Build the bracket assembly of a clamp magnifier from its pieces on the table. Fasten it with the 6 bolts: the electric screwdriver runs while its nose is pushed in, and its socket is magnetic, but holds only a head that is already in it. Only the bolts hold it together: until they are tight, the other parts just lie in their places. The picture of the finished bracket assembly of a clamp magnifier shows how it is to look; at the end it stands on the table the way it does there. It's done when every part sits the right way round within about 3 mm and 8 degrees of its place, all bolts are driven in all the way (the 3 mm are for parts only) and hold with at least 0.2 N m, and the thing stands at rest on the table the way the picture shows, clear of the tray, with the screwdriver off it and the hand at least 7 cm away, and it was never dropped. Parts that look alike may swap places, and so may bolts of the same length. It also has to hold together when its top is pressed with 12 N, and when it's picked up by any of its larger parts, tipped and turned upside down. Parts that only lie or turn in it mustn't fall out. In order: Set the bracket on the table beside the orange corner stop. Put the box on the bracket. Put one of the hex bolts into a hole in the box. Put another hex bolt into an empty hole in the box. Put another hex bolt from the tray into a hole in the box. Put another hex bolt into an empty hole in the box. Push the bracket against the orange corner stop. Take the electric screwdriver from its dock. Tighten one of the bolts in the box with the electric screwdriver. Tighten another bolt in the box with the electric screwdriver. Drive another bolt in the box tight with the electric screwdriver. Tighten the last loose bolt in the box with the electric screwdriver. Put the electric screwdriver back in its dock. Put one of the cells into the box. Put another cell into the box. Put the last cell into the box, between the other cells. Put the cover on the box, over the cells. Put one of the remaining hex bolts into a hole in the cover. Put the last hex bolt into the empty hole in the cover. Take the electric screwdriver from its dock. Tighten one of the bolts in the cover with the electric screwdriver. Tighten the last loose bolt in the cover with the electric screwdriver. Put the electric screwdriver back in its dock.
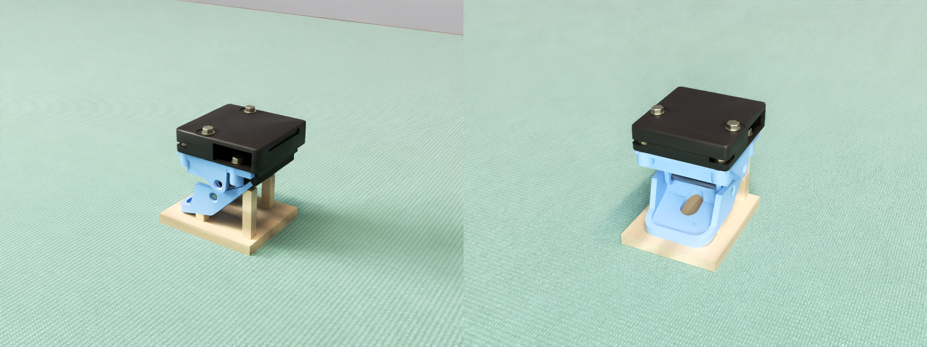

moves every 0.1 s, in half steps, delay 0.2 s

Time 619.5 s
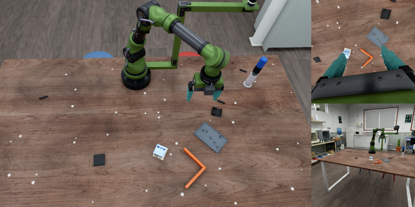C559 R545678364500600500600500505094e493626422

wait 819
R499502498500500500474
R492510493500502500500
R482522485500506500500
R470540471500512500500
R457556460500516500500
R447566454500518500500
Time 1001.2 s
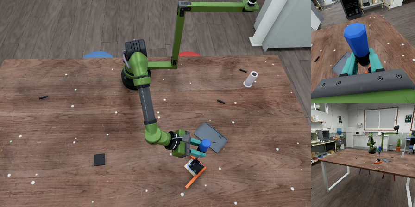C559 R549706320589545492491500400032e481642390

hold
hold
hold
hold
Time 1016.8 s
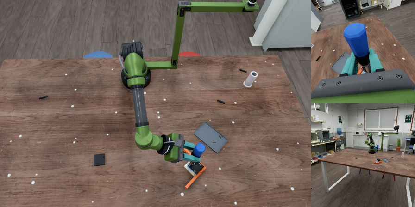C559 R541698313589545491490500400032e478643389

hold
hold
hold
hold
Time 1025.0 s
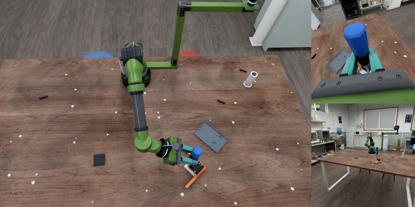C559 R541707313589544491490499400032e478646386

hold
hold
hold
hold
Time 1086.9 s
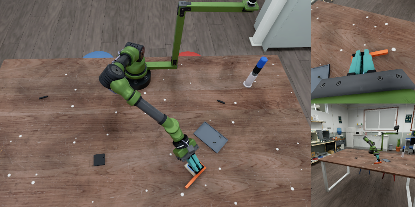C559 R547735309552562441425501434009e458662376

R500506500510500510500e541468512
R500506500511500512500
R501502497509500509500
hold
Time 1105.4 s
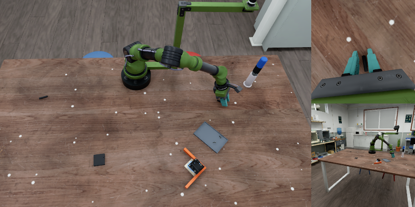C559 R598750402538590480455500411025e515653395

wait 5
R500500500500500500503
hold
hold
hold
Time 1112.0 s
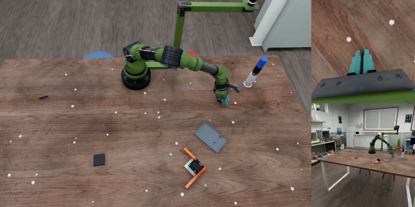C559 R598750402538590480455500411009e515653395

R488470482497504495500
R475466459494508485500
R460468436490512478500e443462500
R450472418488514475500
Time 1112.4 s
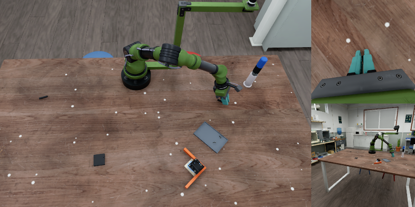C559 R597746400539590479453500412009e512650396

R446476411488514475500e435474490
R444480412490512478500
R445480414492508482500
R445480414494506485500
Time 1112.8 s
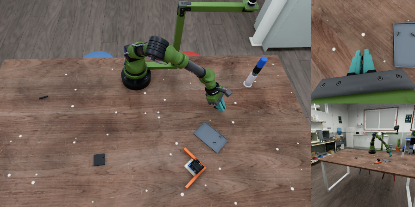C559 R587739383552579468445502416009e498643395

R445480414495506487500
R445482414498504492500
R447482413501504497500
R449484412501504502500
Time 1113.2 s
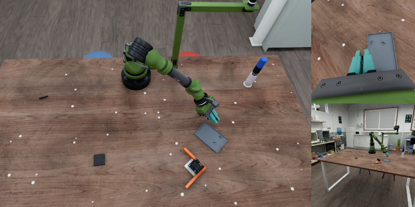C559 R574735364559571461441505419009e483642391

R452486417503504505500
R459490431506506506500
R468490442504506507500
R471492448504506507500
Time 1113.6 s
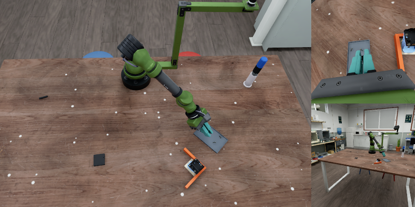C559 R563732346558572461439506421009e477639393

R472490449505508509500
R470490450504508511500
R464490444505510513500
R458494432507516517500
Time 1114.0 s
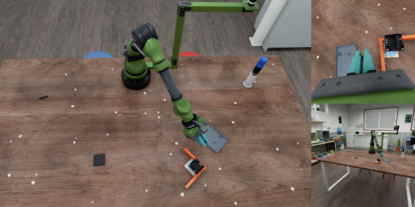C559 R557730334552576461435506424009e491634403

R459494434508516518500
R471494452505512513500
R483496473502508508500
R491500489
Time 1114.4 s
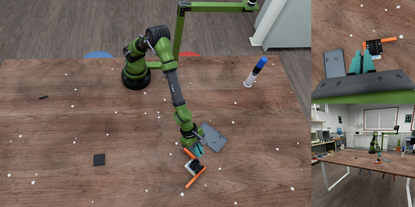C559 R549728321539583461428501430009e502637404

hold
hold
hold
hold
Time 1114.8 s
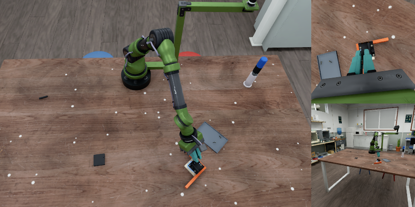C559 R546727317535585461426499433009e504639403

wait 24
R503500496
R507502492499500498500
R515504485497500495500
R522506474493500492500
R525510470492500493500
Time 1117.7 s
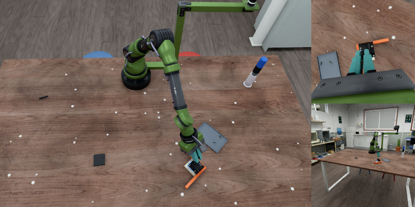C559 R547728317535585460426499433009e504640403

R525514475493500495500
R515516482495500496500
R509518491
R503518498499500498500
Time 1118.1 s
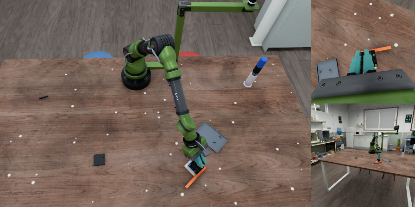C559 R552730311539581457426500433009e506643398

R502512499
R498510501
R498508501
R499506503
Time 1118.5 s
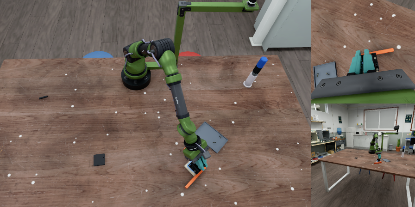C559 R553733310540580456426500433009e505645396

hold
R498500501
R498500501
hold
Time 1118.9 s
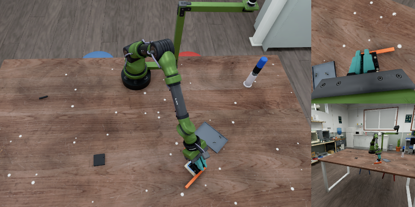C559 R553735310540580456426500433009e505646396

hold
hold
hold
hold
hold
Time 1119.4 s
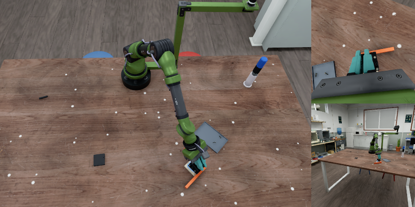C559 R553735310540580456426500433009e505645396

hold
hold
hold
hold
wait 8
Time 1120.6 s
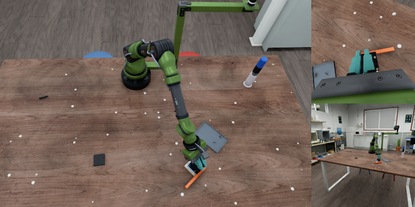C559 R553735310540580456426500433009e505645396

hold
hold
hold
hold
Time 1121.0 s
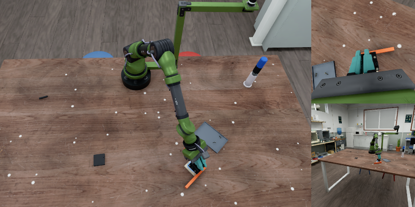C559 R553735310540580456426500433009e505645396

hold
hold
hold
hold
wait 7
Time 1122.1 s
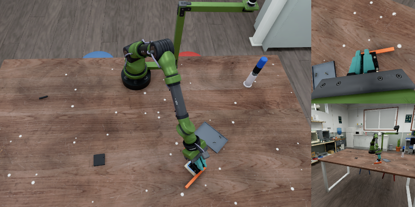C559 R553735310540580456426500433009e505645396

hold
hold
hold
hold
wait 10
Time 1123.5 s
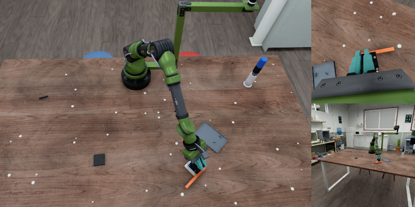C559 R553735310540580456426500433009e505645396

hold
hold
hold
hold
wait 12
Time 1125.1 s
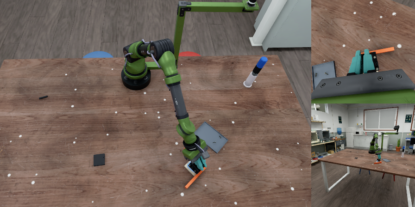C559 R553735310540580456426500433009e505645396

R500500500500500500514
R500500500500500500504
hold
R500496500
R500490500
R498480508504500500500
R492472518510502501520
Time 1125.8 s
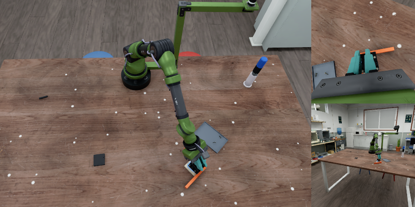C559 R553734310540580456426500433013e505645396

R468470529519508501500
R444476540529514502500
R418484534531520503500
R401490523530522504500
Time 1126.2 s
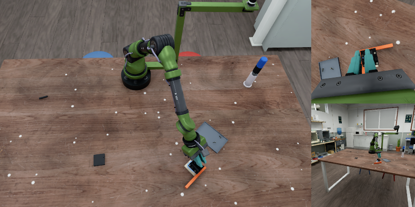C559 R550729314539583461424505435013e504642400

R389494514528522505500
R387496510525522504500
R388496508521522504500
R390496508519522505500
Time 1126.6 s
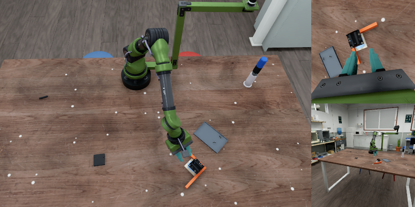C559 R530726320532591475415516450033e499637402

R391496510517522506500
R391496515516522507500
R392496516514520508500
R392498516514520508500
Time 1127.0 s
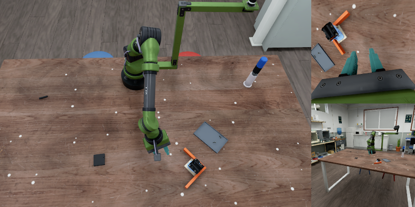C559 R506725322525595483407519467033e493636401

R394498520513520507500
R395498524511522508500e470494499
R396500526509520509500
R396500528509520509500
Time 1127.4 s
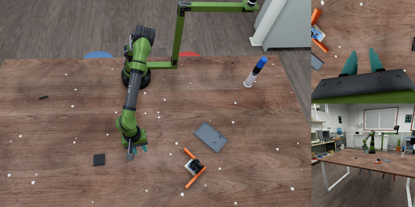C559 R482724326518598490403516484033e487635400

R397500530509520509500
R398500534508522510500
R398500539508522510500
R398498543506522510500
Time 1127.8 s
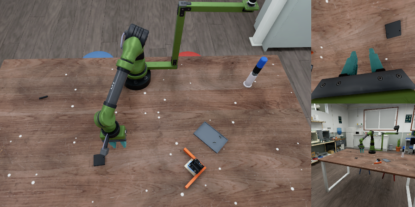C559 R460724332511599494401511500033e481634400

R400500547506522510500
R401500548506522510500
R403500552506522510500
R405500555503522510500
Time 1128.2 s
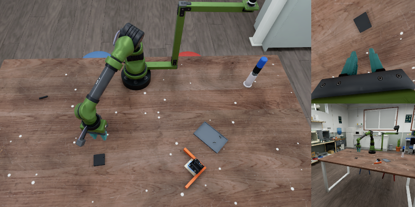C559 R438724341503600498402503517033e477634400

R406500557501522511500
R407500559502522512500
R409502562502522512500
R412502567500524512500
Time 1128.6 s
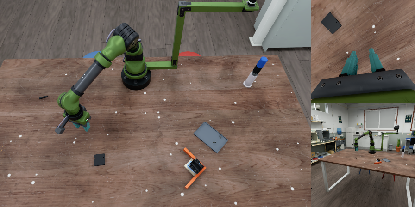C559 R417724353496600501406496533033e472634400

R415504570500524512500
R418504571500524512500
R419506573498524513500
R420506574495524512500
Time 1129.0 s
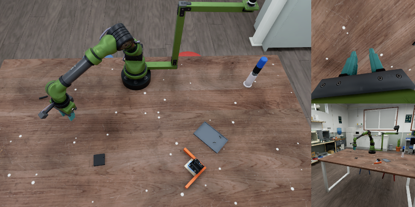C559 R397725368487599503414488549033e466634399

R426506578493524513500
R428506581493526513500
R432508584492528514500
R433512585489528513500
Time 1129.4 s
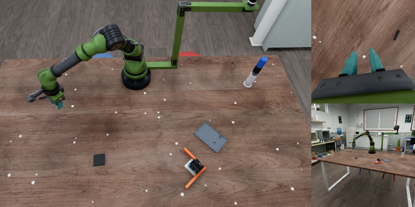C559 R380726384479598503426483565033e460635400

R435518584484530513500
R434524578480530513500
R438532557473530513500
R445538533468528513500e438504546
